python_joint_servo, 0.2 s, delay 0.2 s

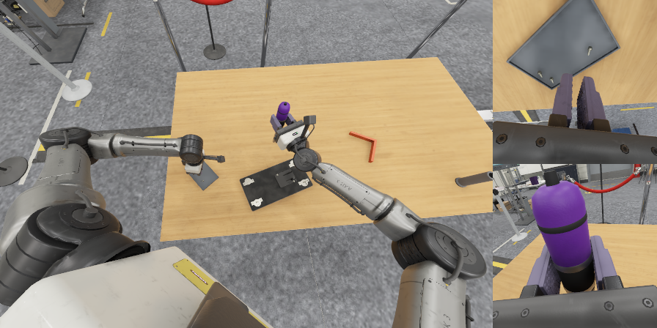R joints 71 18 -98 93 -56 -23 -52, 563 135 1052, 50 87 3, 87 -50 0, 36. L joints 16 67 -51 127 57 -89 172, 287 339 848, -15 7 -99, -87 -47 10, 10. Torso joints 393. Base. Head 34 68. Camera 207 32 1516, 30 20 -93, 56 -83 0
right.servo_j([1.235, 0.311, -1.709, 1.619, -0.974, -0.400, -0.907])
right.gripper.move(0.036)
left.servo_j([0.287, 1.164, -0.882, 2.215, 0.992, -1.549, 2.995])
left.gripper.move(0.010)
torso.move(0.393)
base.move(0.000, 0.000, 0.000)
head.move(0.592, 1.195)

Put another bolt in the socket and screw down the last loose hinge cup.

right.servo_j([1.247, 0.308, -1.718, 1.618, -0.973, -0.407, -0.897])
right.gripper.move(0.000)
left.servo_j([-0.032, 0.957, -0.611, 2.212, 0.678, -1.769, 3.005])
torso.move(0.391)
